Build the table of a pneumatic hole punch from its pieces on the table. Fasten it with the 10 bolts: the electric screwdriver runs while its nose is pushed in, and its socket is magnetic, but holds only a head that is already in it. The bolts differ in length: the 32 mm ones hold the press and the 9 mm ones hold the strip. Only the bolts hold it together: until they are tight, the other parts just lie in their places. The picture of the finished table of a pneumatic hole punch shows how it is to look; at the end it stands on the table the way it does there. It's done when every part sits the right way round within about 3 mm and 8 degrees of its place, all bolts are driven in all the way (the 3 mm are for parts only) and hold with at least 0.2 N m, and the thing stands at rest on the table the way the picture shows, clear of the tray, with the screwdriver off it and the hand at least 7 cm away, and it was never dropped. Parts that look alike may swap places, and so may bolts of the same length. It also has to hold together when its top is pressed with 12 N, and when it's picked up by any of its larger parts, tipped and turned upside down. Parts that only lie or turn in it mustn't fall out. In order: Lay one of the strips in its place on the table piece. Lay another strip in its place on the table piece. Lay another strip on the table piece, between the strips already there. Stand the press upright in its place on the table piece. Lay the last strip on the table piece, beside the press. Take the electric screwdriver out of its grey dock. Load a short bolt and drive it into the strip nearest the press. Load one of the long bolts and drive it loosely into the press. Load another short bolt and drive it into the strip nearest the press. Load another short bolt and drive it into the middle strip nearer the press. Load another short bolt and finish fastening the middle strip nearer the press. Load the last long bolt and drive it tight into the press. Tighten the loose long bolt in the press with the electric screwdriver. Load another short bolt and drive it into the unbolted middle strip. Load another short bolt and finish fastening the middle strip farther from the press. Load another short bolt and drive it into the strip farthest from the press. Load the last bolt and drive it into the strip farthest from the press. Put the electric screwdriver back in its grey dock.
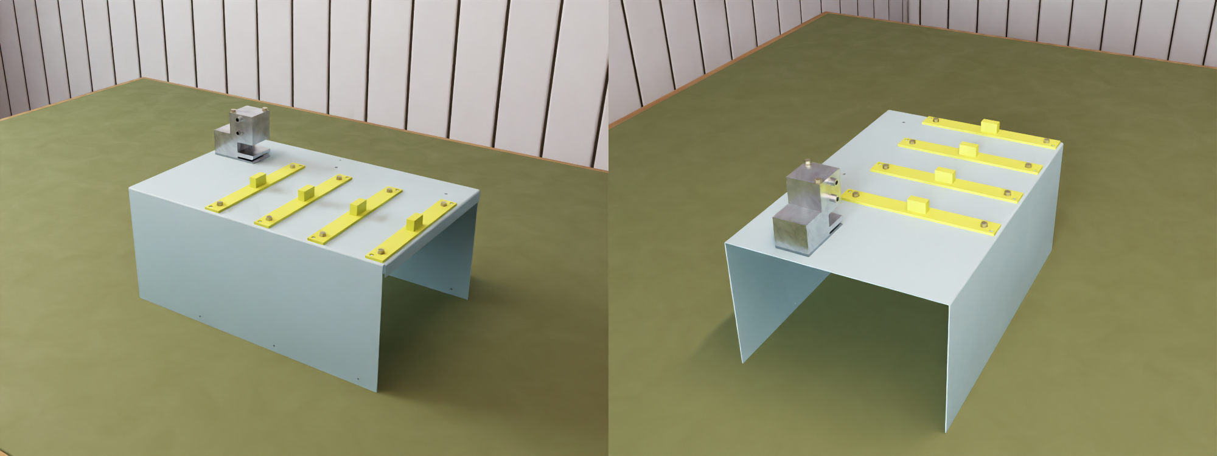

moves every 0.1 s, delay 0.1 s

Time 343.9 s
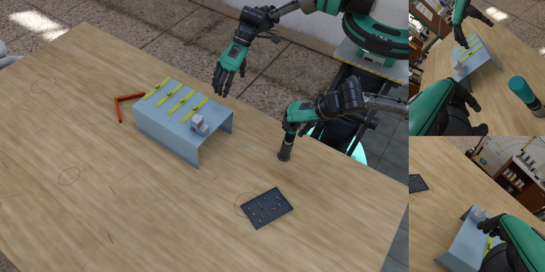C551 R523692460500600501440501420096t515488623i521606624m504606625r488606621l473602604e555688550 L566688407498600495584499446011t515471624i515435625m507457574r490460566l478461559e659669415

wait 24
R502499496501499502500 L501496500
R504498489502498505500 L503489499500499500500
R509496478503495509500 L513486495500494500500
R514495467505493513500 L526488489500487500500
R517494463505492516500 L539494481501482500500e540516482
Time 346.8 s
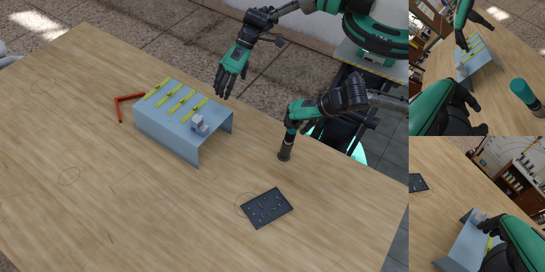C551 R524691456493600503443499418096t515488623i521606624m504606625r488606621l473601604e554687546 L568685406498600495586499449011t515471624i515435625m507457574r490460566l478461559e661668413

R518494466505493516500 L547499476501479500500
R521495469506492517500 L550503474501477500500
R525494469507490519500 L550505475501477500500
R527494471507490519500 L545506478501479500500
R527494475506491518500 L537505481501482500500
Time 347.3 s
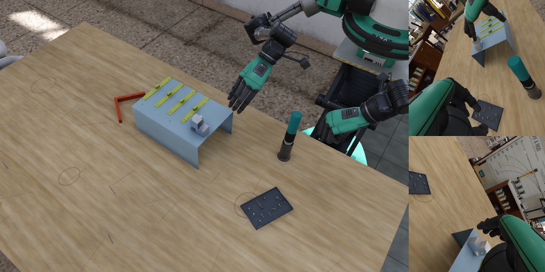C551 R533688438463592512457494410096t515488623i521606624m504606625r488606621l473601604e552685529 L590684394499600495599500484011t515471624i515435625m507457574r490460566l478461559e684678406

R530495478506491518500 L534504483501484500500
R536496477507489520500 L536504484501483499500
R540497480508489521500 L540505483501481499500
R541498486507490520500 L542505482501479500500
R540499493506491519500 L540504482501481500500
